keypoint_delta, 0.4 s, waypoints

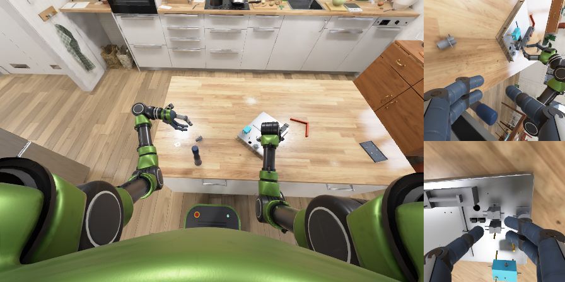R 333 760 460, 4 99 15, -70 14 -70, 29, tips 0 -24 146, 12 22 147, -12 23 147. L -134 633 460, 77 64 -7, 63 -77 -8, 31, tips 0 25 145, 12 -23 147, -12 -24 147. Base. Camera 876, 0 87 50, 100 0 0

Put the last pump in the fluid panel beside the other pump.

R468457493452498516457490523t500501500i500500500m500500500 L539538471447567552427529585i500500500m500500500 B500500500
